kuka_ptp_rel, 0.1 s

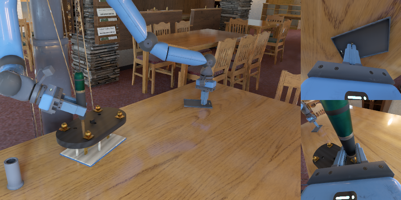R joints 12 2 100 64 -83 107, 527 -106 209, 39 83 -41, 90 -43 0, 30. L joints 55 28 52 0 -80 55, 378 633 15, 2 0 -100, -94 -33 -1, 2. Torso joints 724. Base. Camera 1291 -403 573, -74 55 -38, 58 81 3

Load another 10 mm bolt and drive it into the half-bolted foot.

R: GRIP(0.0)
L: GRIP(0.1)
